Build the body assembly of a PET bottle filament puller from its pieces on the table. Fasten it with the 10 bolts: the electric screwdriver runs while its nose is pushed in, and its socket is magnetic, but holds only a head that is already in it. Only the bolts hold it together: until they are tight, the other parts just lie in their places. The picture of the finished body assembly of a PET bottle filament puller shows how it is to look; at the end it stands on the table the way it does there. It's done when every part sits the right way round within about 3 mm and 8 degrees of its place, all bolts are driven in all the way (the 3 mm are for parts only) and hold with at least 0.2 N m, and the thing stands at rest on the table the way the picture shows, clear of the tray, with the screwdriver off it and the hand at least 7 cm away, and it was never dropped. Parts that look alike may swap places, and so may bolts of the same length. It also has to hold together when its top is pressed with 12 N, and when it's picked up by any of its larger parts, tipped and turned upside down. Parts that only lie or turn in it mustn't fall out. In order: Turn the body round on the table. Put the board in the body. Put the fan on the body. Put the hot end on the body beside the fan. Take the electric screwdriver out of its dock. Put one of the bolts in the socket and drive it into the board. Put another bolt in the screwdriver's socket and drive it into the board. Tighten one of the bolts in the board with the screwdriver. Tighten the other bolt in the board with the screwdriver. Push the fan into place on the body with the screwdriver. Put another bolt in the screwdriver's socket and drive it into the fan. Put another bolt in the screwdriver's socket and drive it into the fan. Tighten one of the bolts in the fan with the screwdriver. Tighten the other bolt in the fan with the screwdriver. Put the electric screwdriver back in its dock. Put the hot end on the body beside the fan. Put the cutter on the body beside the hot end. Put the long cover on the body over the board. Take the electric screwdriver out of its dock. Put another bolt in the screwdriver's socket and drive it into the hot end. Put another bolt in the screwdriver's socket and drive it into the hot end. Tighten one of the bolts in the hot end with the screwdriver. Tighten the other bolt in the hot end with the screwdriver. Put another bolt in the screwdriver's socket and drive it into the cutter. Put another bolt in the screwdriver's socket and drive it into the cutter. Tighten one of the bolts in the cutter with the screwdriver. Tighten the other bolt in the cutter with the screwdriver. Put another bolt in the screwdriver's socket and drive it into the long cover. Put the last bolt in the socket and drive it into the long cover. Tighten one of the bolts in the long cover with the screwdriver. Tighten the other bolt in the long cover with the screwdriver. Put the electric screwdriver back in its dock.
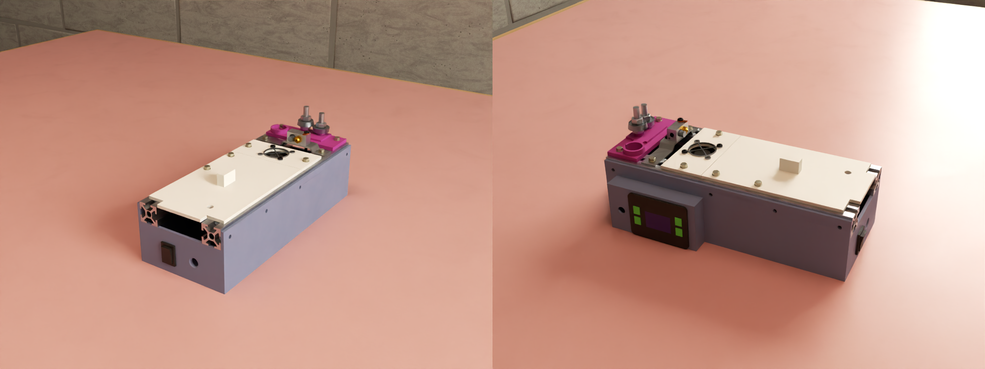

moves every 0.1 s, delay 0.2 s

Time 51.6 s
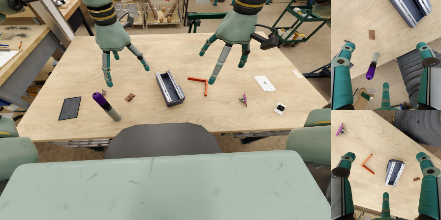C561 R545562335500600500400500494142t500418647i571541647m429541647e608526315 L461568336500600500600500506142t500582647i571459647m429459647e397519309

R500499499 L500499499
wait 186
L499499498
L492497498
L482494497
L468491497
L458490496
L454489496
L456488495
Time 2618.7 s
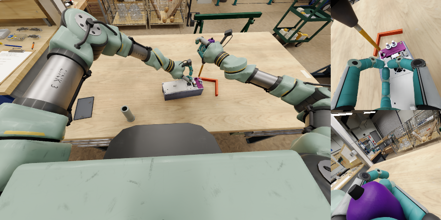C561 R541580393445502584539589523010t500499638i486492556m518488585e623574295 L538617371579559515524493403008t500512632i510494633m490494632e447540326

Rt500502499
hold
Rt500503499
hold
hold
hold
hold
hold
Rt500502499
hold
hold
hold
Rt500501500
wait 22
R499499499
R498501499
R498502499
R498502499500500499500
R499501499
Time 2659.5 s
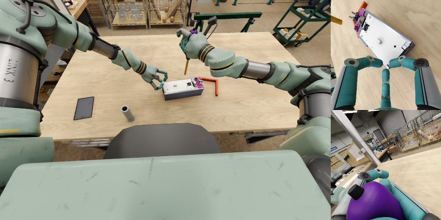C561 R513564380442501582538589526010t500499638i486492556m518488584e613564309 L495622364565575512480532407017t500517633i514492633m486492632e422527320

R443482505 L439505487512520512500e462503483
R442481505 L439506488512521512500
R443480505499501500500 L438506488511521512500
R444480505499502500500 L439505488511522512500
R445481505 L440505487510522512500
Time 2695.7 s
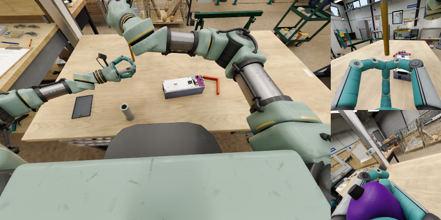C560 R451544378446502584539589523010t500499637i486492556m518488584e552554332 L462593364589498545539456420000t500508631i507496631m493496631e369572283

hold
hold
hold
hold
hold
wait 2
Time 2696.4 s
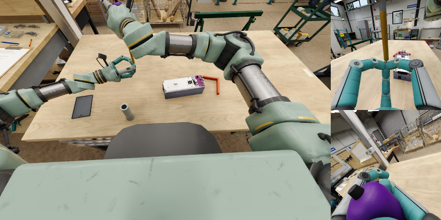C560 R450547378446502584539589523009t500500637i486492556m518488584e551556332 L462593364589498545539456420000t500508631i507496631m493496631e369572283

hold
hold
hold
hold
hold
hold
hold
hold
Rt500502499
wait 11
R501499499
R501501500t500503499
R501503500
R501504500
R501504500
R501505500 Lm503501499
R501504500t500502500 L501496499500500500500t500497499i496503498m504502498
Rt500501500 L501496499t500497498i496504497m505503497
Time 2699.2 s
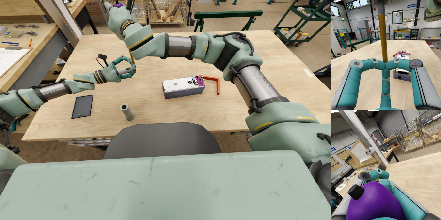C560 R450548379446502584539589523009t500500637i486492556m518488584e551557332 L462593364589498545540455420000t500508631i506495631m493496631e369572283

Lt500496497i495505496m506503496
R501502499 Lt500495497i495505495m507504496
hold
hold
R501503498
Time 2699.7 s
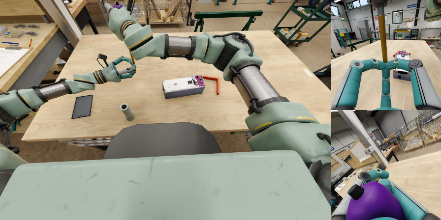C560 R450549379446503584540589522010t500499637i486492556m518488584e551557332 L462593364589498545540455420000t500507632i506495632m493496632e369572283

hold
R501503499
Lt500497497i496505496m506504496
hold
hold
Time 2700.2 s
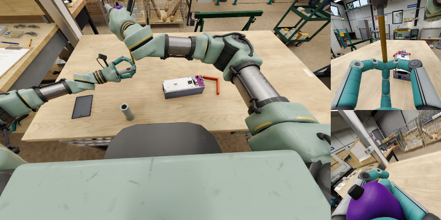C560 R450550379446503584540589522010t500499637i486492556m518488584e551557332 L462593364589498545540455420000t500507632i505495632m492496632e369572283

R501502498 Lt500497498i497504497m505503497
Lt500498498i498503497m505502498
hold
hold
Lt500497498i497503497
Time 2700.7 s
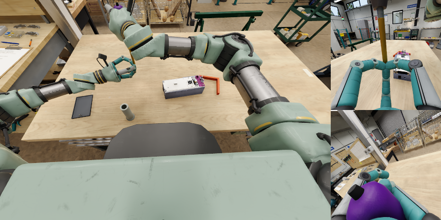C560 R450550380446503584540589522010t500499637i486492556m518488584e551557332 L462593364589498545539455420000t500507632i505495632m492496632e369572283

Rt500501498 Li496504496m506503496
Li496505496
Lt500497498i495506495m508504495
Rt500502499 Lt500496498
Lm509504494
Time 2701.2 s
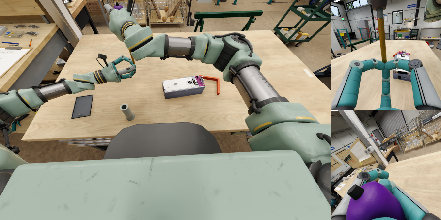C560 R450550380446503584540589523010t500499636i486492556m518488584e551557332 L462593364589498545539455420000t500507632i505495632m491496632e369572283

hold
Lt500496497
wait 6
Lm509503494
hold
R501500498t500502500
R502499497
R502498497
R502497497
hold
Li495505495m508504495
hold
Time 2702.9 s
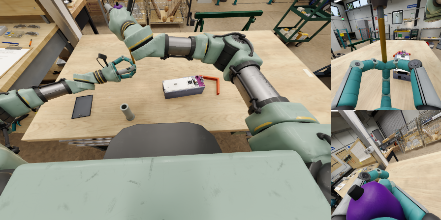C560 R450549379446503584540589523010t500499637i486492556m518488584e551557332 L462593364589498545539455420000t500507632i505495632m491496632e369572283

hold
hold
hold
hold
Rt500503498
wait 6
Rt500502500
hold
Rt500501500
hold
Lt500497497i496504496m507503496
Lt500498498i497504497m506502497
Li498503498m505502498
Lt500499499i499502498m504501498
Li500502499m503501499
hold
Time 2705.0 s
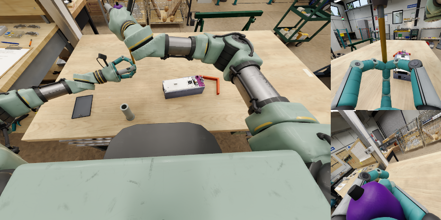C560 R450549379446502584540589523010t500499637i486492556m518488584e551557332 L462593364589498545540455420000t500507632i505495632m491496632e369572283

Rt500502498 Lt500500499m503500499
Li500501499m502500499
hold
Lt500499500
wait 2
Li501502499
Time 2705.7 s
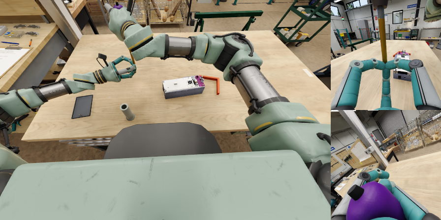C560 R450549379446502584540589523009t500500636i486492556m518488584e551557332 L462593364589498545539455420001t500507632i506494632m491496632e369572283

Rt500501500
hold
R501496498
R501494498
R501490498
R501487498 Lm502500500
R502485498
R502484499 Li499500500
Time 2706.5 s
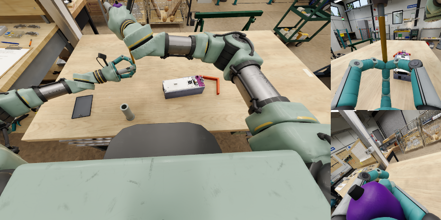C560 R450548379446502584540589523010t500499637i486492556m518488584e551557332 L462592364589498545539455420001t500507632i507496632m492496632e369572283

R502488499
R502492499
hold
R501499499 L501498499
Rt500502499
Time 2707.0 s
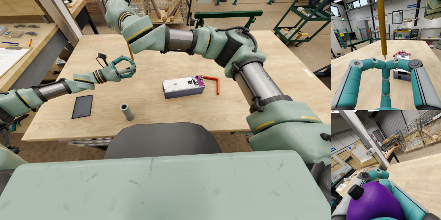C560 R450544379446502584539589523010t500499637i486492556m518488584e551554332 L462593364589498545539455420001t500507632i507496632m492495633e369572283

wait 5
Rt500502500
hold
hold
R502497498
R502496498
R502493497
R501492497
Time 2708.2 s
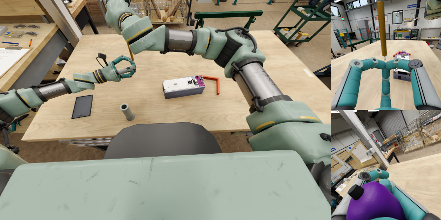C560 R450544379446502584539589523010t500499637i486492556m518488584e551554332 L462592364589498545539455420001t500507632i507496632m492495633e369572283

hold
hold
hold
hold
hold
Rt500502498
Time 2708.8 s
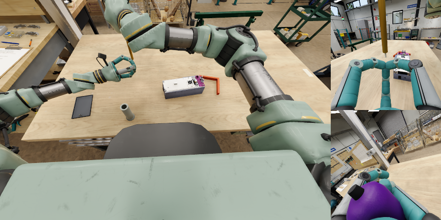C560 R450542379446502584539589523009t500500636i486492556m518488584e551553332 L462592364589498545539455420001t500507632i507496632m492495633e369572283

hold
hold
hold
hold
hold
Rt500501500
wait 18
Rt500502499
hold
hold
hold
hold
hold
hold
hold
hold
hold
hold
hold
hold
Rt500503499
hold
hold
hold
hold
Rt500501500
hold
hold
hold
hold
hold
hold
hold
hold
hold
hold
hold
hold
Rt500501499
hold
hold
hold
hold
hold
hold
hold
hold
hold
hold
hold
hold
hold
hold
hold
hold
hold
Rt500502499
hold
hold
hold
hold
hold
hold
hold
hold
hold
hold
hold
hold
Rt500503499
hold
hold
hold
hold
hold
Rt500501499
hold
hold
hold
Rt500502500
hold
hold
hold
hold
hold
hold
hold
hold
hold
hold
hold
hold
hold
hold
hold
Rt500502498
hold
hold
hold
hold
Rt500501500
hold
hold
hold
hold
hold
hold
hold
hold
hold
hold
hold
hold
hold
hold
hold
hold
R505498499
R513497501
R525497503
R537497505
R546501506 L505500499500500502500
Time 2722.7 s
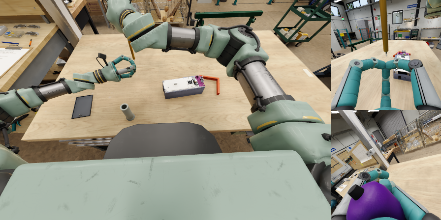C560 R454542379446502584539589523010t500499637i486492556m518488584e555553332 L462592364589498545539455420001t500507632i507496632m492495633e369572283

R550509507 L512503500501501505500t500501500i500500499m500500499
R551518507 L521507500502503510500t500504500i502499500m498499500e510487519
R550525507 L531511501503504514500i503498500m497499500e515478529
R549528507 L540514502503505518500
R549531507 L547518503503507522500e531466544
